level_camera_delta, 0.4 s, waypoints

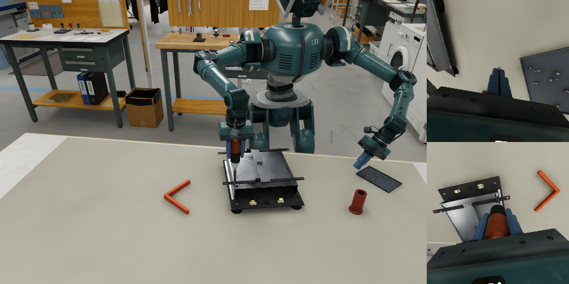R 67 603 881, 0 100 1, -99 1 -11, 34. L 578 756 1009, -52 85 -10, 85 52 -6, 2. Base. Camera 822, -1 53 85, 100 2 0

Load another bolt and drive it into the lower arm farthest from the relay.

R500507500501500500466 L461490478540447530499 B500500500
